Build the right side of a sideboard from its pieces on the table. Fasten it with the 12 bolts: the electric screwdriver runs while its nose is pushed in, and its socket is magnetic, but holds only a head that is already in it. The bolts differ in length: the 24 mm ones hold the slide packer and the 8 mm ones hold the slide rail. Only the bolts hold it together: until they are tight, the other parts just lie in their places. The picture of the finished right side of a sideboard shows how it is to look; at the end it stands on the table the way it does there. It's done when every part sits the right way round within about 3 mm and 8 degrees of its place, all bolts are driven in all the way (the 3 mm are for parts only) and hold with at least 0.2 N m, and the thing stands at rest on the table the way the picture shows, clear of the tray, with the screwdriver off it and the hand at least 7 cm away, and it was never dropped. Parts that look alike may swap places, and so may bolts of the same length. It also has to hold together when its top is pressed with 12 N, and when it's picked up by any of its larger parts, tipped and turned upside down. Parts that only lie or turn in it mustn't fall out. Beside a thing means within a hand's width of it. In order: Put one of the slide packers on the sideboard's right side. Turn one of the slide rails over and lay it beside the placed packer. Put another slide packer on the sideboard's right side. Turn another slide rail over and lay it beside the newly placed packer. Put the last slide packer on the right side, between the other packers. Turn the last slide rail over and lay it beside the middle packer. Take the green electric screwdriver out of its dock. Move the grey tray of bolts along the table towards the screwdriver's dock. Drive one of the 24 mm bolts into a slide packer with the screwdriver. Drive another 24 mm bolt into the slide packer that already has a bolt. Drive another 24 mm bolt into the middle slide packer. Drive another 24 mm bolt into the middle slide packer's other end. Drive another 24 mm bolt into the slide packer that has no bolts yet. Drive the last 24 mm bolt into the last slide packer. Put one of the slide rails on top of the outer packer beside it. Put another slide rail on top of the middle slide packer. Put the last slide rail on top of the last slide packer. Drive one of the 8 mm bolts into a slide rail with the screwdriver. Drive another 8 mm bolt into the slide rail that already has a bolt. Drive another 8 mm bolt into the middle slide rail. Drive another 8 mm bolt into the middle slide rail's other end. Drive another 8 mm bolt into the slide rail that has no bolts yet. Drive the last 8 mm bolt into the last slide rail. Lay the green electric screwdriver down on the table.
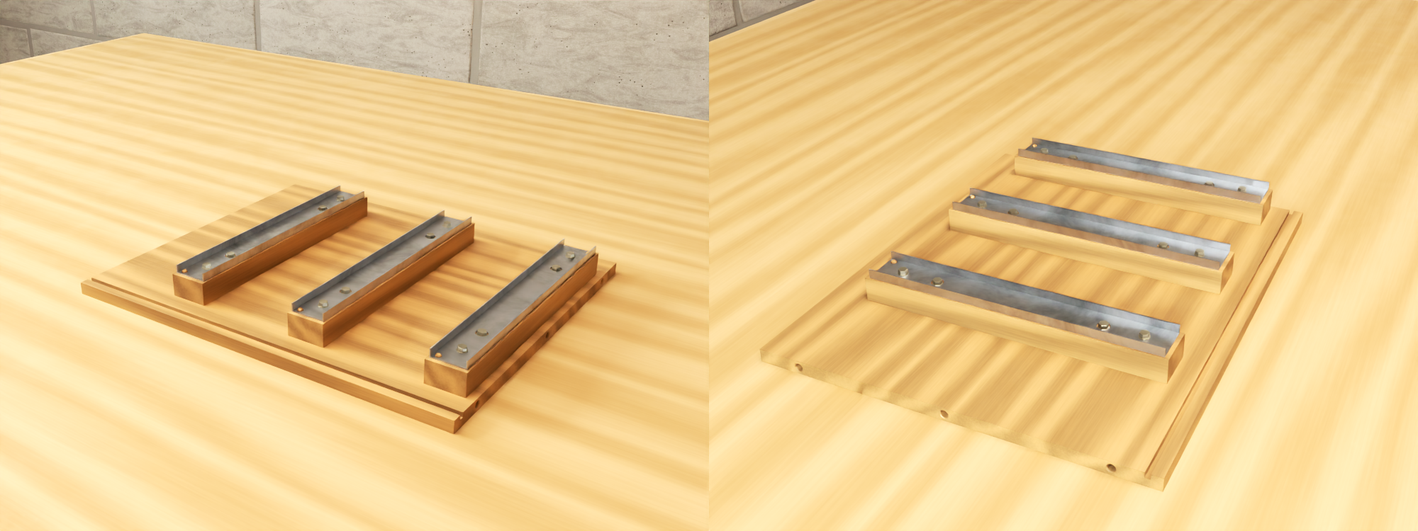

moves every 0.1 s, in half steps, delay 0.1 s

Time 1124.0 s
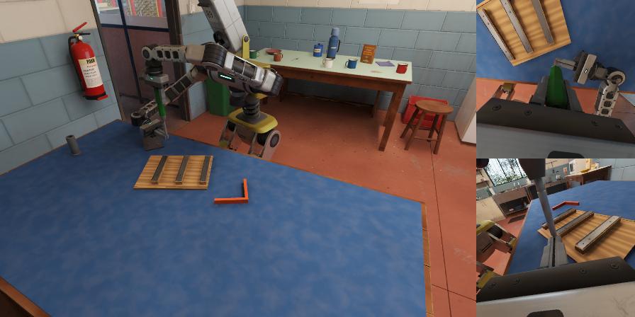C533 R411661543580519443442501418002e398641638 L410617543501600499418501558028e476561515

L506502502
L503502505
L498502506
R497498500498502499500 L495502503
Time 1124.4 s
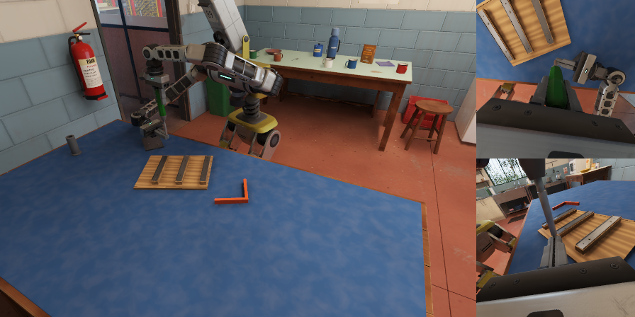C533 R411661543580519444442500418002e398641638 L411617543500600499418501558028e477560514

L495502496
L503502497
L508502499
L506500505
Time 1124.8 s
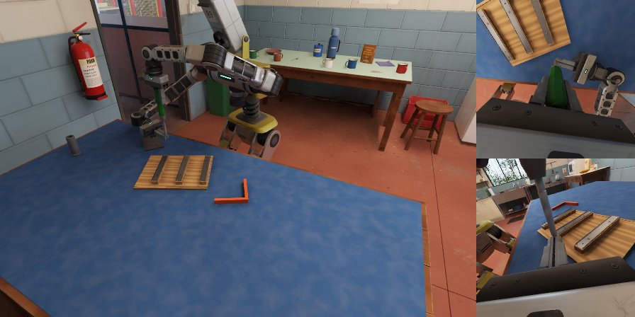C533 R410661543580519443442500419002e399642639 L410617543500600499418501558028e476561515

R500496500 L499502507500504500500
L496502505501516498500
L498504499501530498500
L500504497502536501500
